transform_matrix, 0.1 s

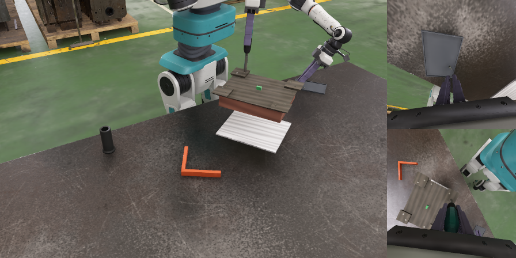R 358 -117 324, -3 -1 -100, -57 82 0, 27. L 434 242 44, -40 -31 -86, 60 -80 1, 8. Base. Camera 1045 -1125 802, -56 58 -59, 72 69 0
right matrix: -0.821 -0.570 -0.025 0.358 -0.570 0.822 -0.013 -0.117 0.028 0.003 -1.000 0.324; gripper: 0.027
left matrix: 0.692 0.603 -0.398 0.434 0.519 -0.798 -0.306 0.242 -0.502 0.005 -0.865 0.044; gripper: 0.008
base: 0.000 0.000 0.000

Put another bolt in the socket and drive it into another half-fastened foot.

right matrix: -0.823 -0.568 -0.025 0.358 -0.568 0.823 -0.013 -0.117 0.028 0.003 -1.000 0.324; gripper: 0.000
left matrix: 0.692 0.603 -0.398 0.434 0.519 -0.798 -0.306 0.242 -0.502 0.006 -0.865 0.044; gripper: 0.009
